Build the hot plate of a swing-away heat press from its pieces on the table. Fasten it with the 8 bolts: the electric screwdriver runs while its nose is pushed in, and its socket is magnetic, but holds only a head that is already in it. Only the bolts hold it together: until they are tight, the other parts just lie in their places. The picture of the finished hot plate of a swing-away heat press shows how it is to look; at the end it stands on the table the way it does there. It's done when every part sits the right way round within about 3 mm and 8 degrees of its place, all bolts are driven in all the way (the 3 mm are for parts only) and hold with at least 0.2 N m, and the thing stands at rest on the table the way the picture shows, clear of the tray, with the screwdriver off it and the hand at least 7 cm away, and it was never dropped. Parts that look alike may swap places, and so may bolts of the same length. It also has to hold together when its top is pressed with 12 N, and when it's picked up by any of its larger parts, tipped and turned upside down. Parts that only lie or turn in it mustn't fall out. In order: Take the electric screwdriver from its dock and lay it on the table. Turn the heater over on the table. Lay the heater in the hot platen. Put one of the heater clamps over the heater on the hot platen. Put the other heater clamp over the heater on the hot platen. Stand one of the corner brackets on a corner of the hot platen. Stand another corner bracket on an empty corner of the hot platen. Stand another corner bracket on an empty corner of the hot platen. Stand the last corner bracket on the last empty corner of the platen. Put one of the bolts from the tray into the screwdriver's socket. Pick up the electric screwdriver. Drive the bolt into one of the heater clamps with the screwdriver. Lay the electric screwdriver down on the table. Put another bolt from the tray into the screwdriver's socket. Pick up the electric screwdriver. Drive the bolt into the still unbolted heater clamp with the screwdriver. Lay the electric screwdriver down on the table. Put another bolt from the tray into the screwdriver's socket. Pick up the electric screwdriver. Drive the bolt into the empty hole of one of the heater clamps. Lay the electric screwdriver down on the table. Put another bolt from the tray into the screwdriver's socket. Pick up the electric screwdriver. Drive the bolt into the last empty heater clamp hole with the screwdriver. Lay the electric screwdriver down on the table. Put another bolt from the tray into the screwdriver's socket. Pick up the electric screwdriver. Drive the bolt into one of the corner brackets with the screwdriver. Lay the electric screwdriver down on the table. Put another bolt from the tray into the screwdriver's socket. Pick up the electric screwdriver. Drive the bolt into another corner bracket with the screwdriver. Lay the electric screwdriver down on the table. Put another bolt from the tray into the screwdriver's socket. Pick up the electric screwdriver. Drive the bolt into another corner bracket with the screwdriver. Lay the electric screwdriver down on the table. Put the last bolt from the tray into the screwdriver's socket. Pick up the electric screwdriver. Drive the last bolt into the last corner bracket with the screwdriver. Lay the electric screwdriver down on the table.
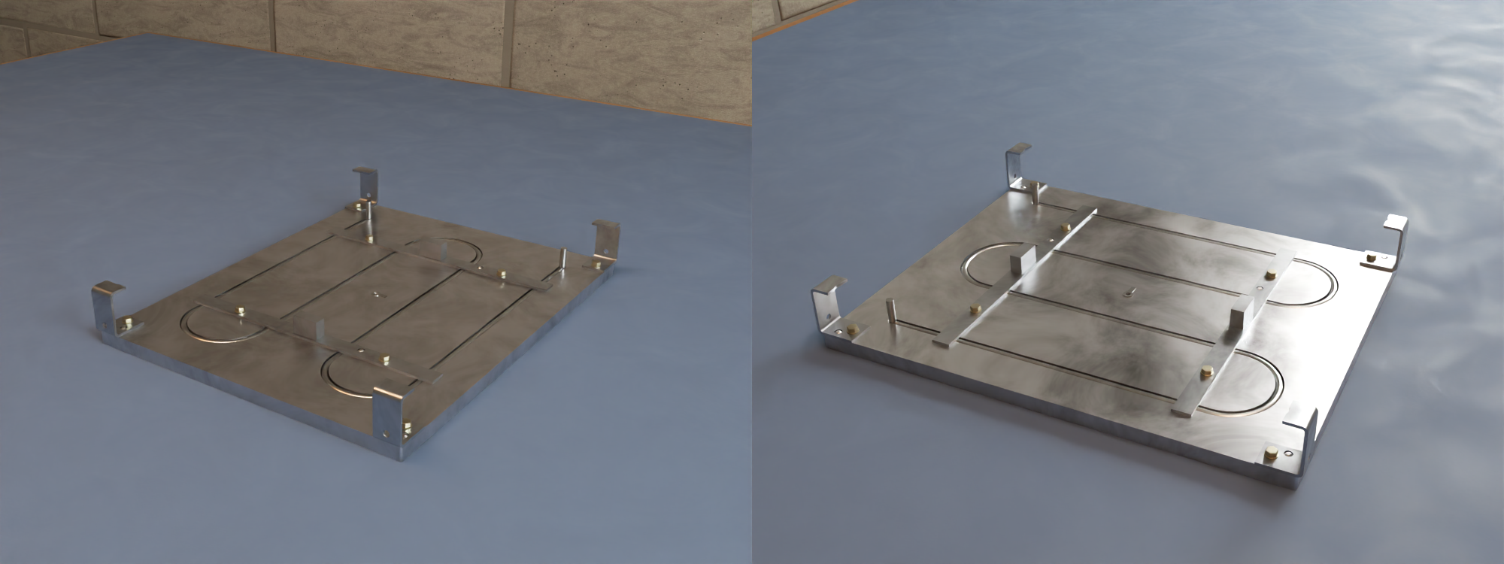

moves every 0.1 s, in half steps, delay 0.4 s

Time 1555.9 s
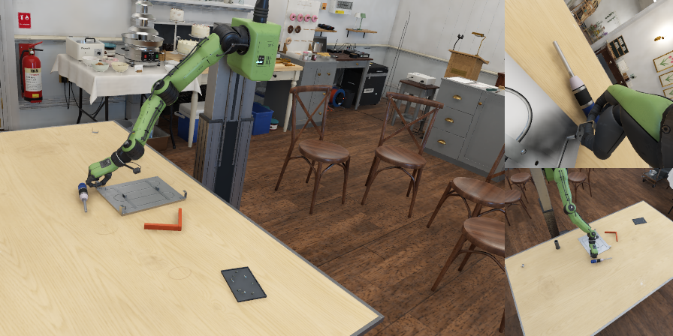C524 R376720650465590524423487437000t518539606i520550607m507545563r490543556e430631707

hold
Ri502491494
R504500501
hold
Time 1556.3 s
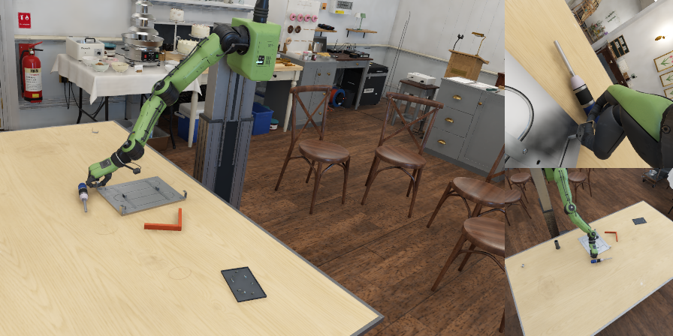C524 R376721650465591524423487437000t518539606i520550607m507545563r490543556e430631706

R504500499
Rt502508497
hold
hold
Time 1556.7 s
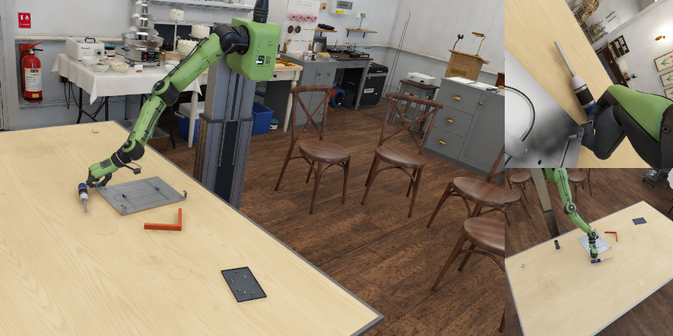C524 R376721650465591524423487437000t518539606i519550607m507545563r490543556e430631706

R502500500
hold
R500500502i502491493
hold
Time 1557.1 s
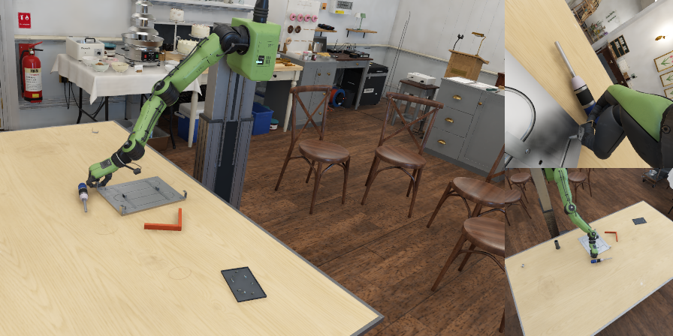C524 R377721650465591524423487437000t518539606i519550608m507545563r490543556e430631706

hold
hold
hold
hold
Rt501506497i501493495
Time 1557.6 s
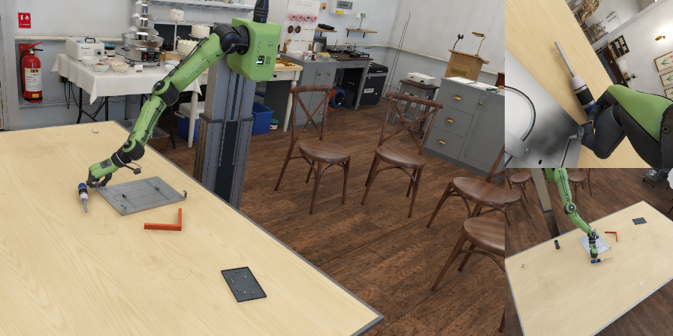C524 R377721650465591524423487437000t518539606i520550607m507545563r490543556e430631706

Rt500502499i500497498
Rt500499500i500501500
Rt500498500i499502500
Rt501497500i500503500
Rt500495501i499503500
Rt500495500i499508500m500499505r500498504
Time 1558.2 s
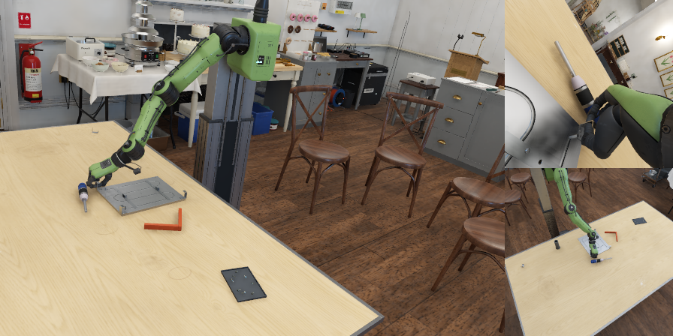C524 R377721650465591524423487437000t518539606i520550607m507545563r490543556e430631706

Rt499498500m500500506r500499505
Ri499504500m500500506r500500506
Rm500500506r500499506
hold
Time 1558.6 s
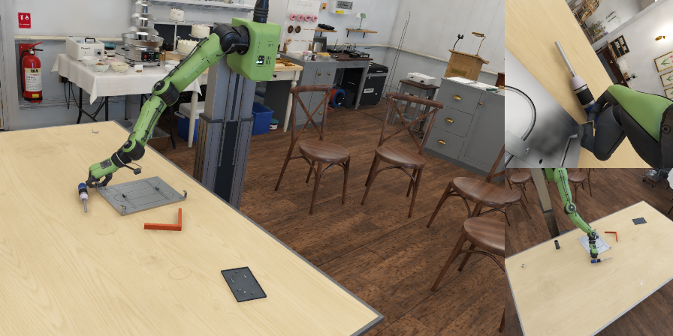C524 R377721650465591524423487437000t518536607i519554608m507545563r490543556e430631706

Rm500499503r500499503
hold
Rm499500501r500500501
hold
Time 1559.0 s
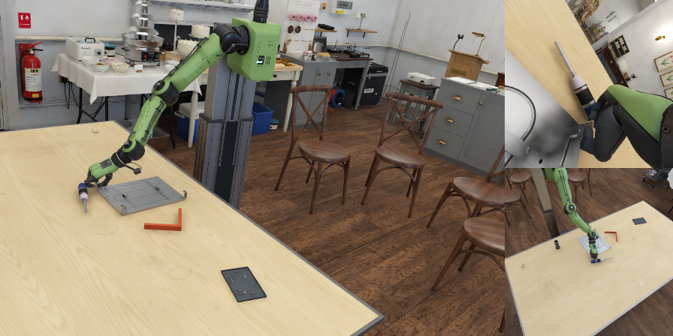C524 R377721650465591524423487437004t518534607i518560608m507544570r490541563e430631707

Rm500500501
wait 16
Rt500499500i500501500
Rt500491501i499509500
Rt499486500i498514500
hold
Rt499493500
Rt500498500
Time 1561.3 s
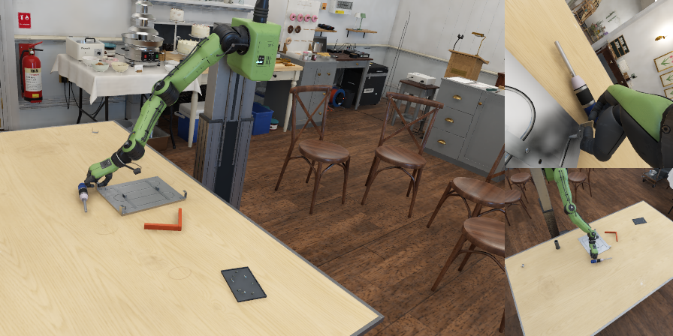C524 R377721650465591524423487437004t518533607i518561608m507543574r490540566e430631707

Rt500499500
hold
hold
hold
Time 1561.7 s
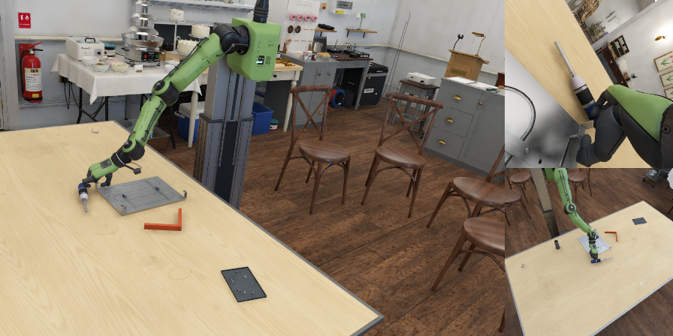C524 R377721650465591524423487437025t517519607i516574608m507543574r490540566e430631707

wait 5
R500498500
R500490500500500502500
R500480502499500506500
R497470508497498508500
R496464513497498508500
R493468515497498508500
R494478511497498506500
R497490506
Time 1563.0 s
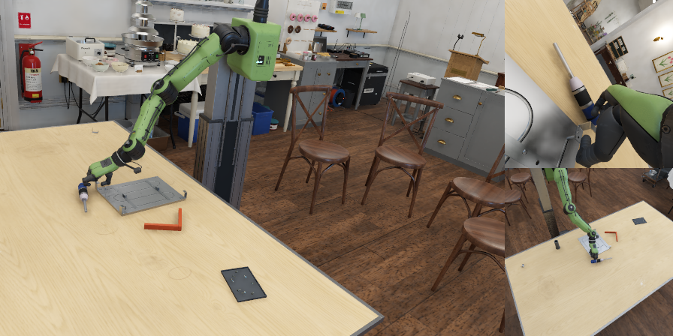C524 R376719650464590524423486437025t517519607i516574608m507543574r490540566e428630708

R500498502
hold
hold
hold
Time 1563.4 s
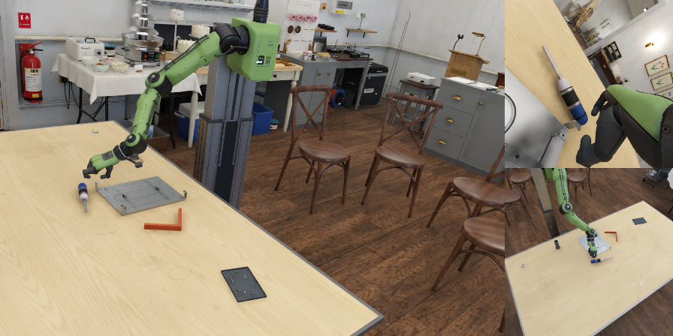C524 R375712653459589521425480437025t517519607i516574608m507543574r490540566e421625713

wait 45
R500498500
R500490500500500502500
R500480502497498504500
R500472500497498506500
R502472500497498506500
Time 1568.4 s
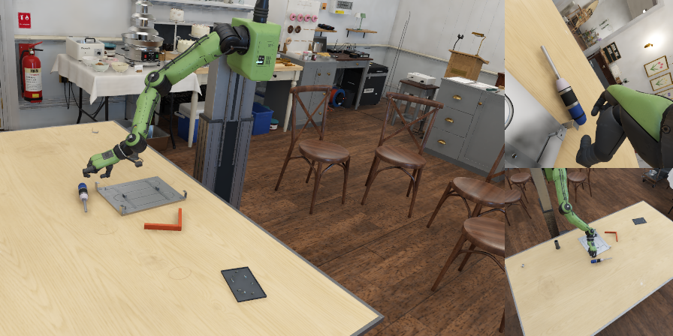C524 R375712653458588521425480437025t517519607i516574608m507543574r490540566e421625713

R502484500
R502494500500500502500
hold
hold
